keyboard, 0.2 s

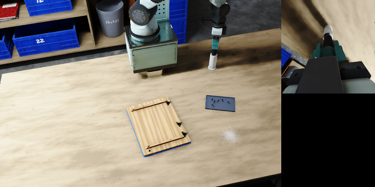R 342 1007 1340, 0 100 0, -25 0 -97, 36. Camera 1173, -5 71 70, 100 6 0

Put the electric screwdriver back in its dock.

> f1 z26
